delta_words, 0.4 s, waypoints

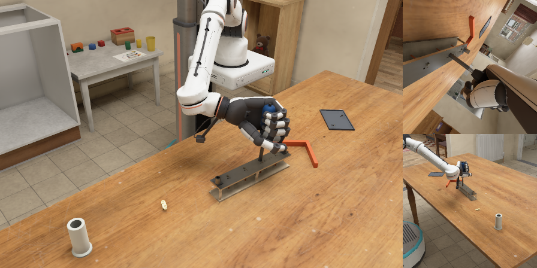R 241 556 794, 62 17 -77, 75 15 64, 0, tips 49 92 145, 29 60 90, 8 56 92, -14 51 85, -31 49 81. Base. Camera 717, 1 55 84, 100 -1 0

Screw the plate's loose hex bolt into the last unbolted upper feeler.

R right 16 down 2 away 12 ccw 11t500500500i500501497m500510494r499509492l499507491 B500500500
